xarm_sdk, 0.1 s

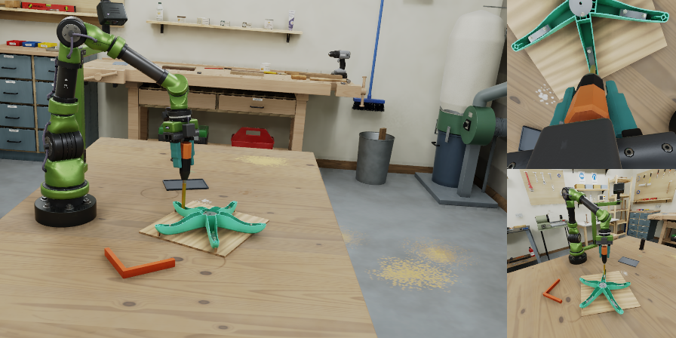R 330 55 172, 12 -11 -99, -67 -74 0, 36. Camera 527 -1404 626, 1 95 -30, 100 2 7
arm.set_servo_cartesian([330.0, 55.1, 172.5, -179.9, -9.4, -42.3])
arm.set_gripper_position(324)

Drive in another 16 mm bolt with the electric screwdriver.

arm.set_servo_cartesian([330.1, 55.0, 172.5, -179.9, -8.9, -40.3])
arm.set_gripper_position(233)
